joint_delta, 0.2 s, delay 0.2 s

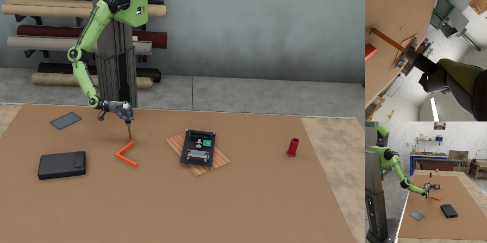R joints -16 42 68 45 -51, 466 -459 937, 93 -37 4, 37 93 1, 0, tips 35 64 103, 20 38 67, 6 37 66, -10 35 60. Torso joints 816. Base. Camera 1465 -1413 1953, -46 65 -60, 79 61 4

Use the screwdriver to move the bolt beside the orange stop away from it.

R484503520493500500t500501500i500506490m500511494r499507493 B500500500
